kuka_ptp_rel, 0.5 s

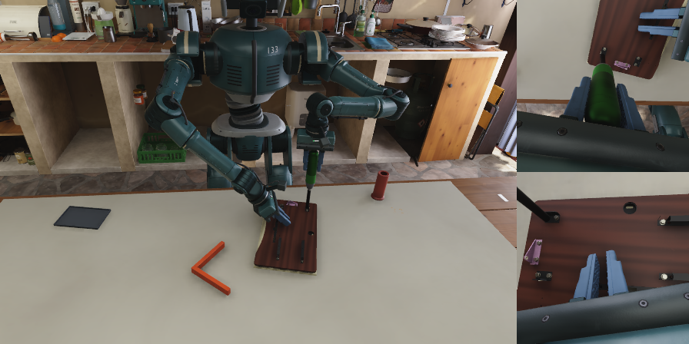R joints 80 11 -126 81 -55 16 -50, 435 82 791, 1 65 -76, 100 -1 0, 12. L joints 63 48 -69 125 -105 100 60, 360 170 945, 0 0 -100, -21 -98 0, 32. Torso joints 426. Base. Camera 1277 -111 1543, -83 10 -55, 10 99 2

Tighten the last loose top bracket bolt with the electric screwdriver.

R: PTP_REL {A1 -0.46, A2 -0.03, A3 0.09, A4 -0.34, A5 -0.07, A6 -0.05, A7 -0.31}
L: PTP_REL {A1 1.37, A2 -0.06, A3 1.12, A4 0.38, A5 1.93, A6 1.43, A7 0.41}
L: GRIP(0.1)
